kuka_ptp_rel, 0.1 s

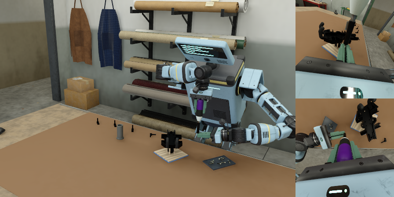R joints 137 -5 -84 70 -76 100 -119, 487 89 281, 1 -1 -100, 26 -97 1, 34. L joints 75 56 -61 111 135 -33 106, 485 99 139, 17 -97 -19, -98 -17 0, 4. Torso joints 363. Base. Camera 1859 638 822, -80 -51 -31, -54 84 2

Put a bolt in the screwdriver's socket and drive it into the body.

R: PTP_REL {A1 0.04, A2 0.05, A3 0.04, A4 0.05, A5 0.04, A6 0.05, A7 0.02}
R: GRIP(0.2)
L: PTP_REL {A1 -0.16, A2 -0.06, A3 0.12, A4 -0.08, A5 0.13, A6 -0.10, A7 -0.26}
L: GRIP(19.1)
